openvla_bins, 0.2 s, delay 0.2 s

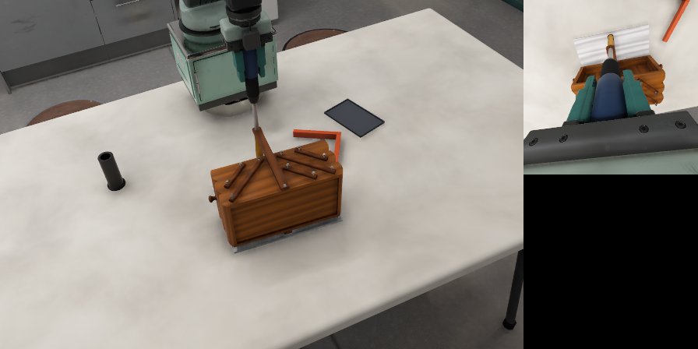R -24 -220 1071, 8 71 70, 95 -27 17, 34. Camera 920, -8 -71 -70

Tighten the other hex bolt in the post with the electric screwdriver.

128 128 128 128 128 128 1
